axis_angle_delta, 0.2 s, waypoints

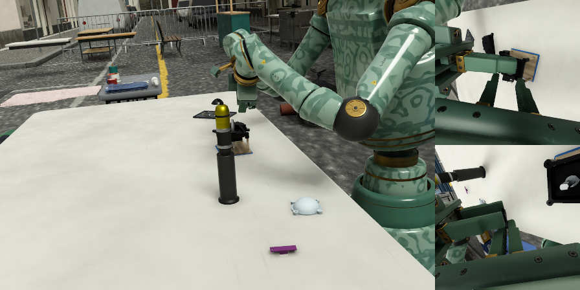R 433 1 155, 0 70 -71, 1 -71 -70, 6. L 463 11 162, 0 -71 -70, 11 70 -70, 31. Base. Camera 678 1183 428, -11 -95 -31, -99 14 -8

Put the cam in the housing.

right gripper: 0.5
left position: 0.0 0.0 0.0; rotation: 0.36 -0.93 0.02 0.3
